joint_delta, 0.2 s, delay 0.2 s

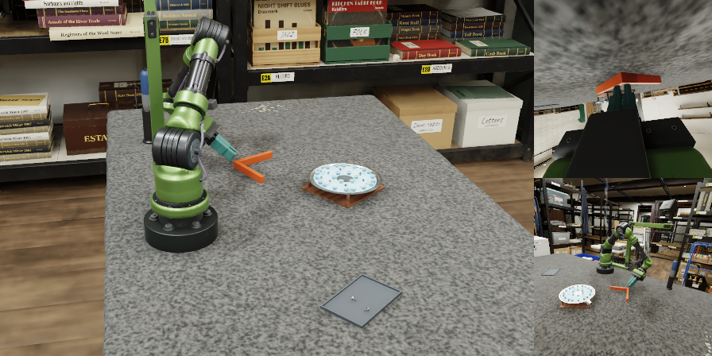R joints -60 47 35 107 -101 101 -54, 172 349 803, 72 -29 -64, 38 93 0, 6. Camera -90 -1337 1534, 19 88 -43, 98 -21 1

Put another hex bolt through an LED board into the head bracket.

R674419555472657451455497
